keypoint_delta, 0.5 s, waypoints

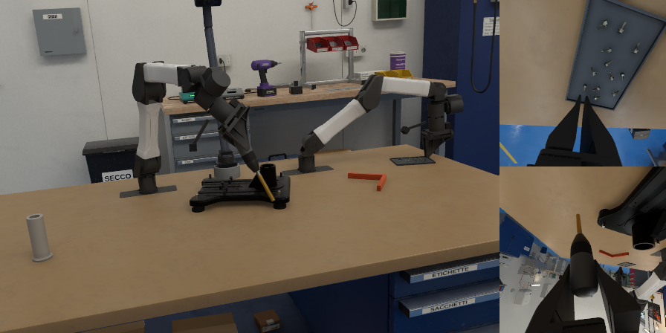R -35 288 1283, 73 68 -2, -27 32 91, 38. L 654 461 1738, 9 100 1, -6 0 100, 8. Camera 1251, -2 26 97, 100 6 0

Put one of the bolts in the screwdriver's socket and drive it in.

R500500500497504509503497491 L499514500496500496495500505
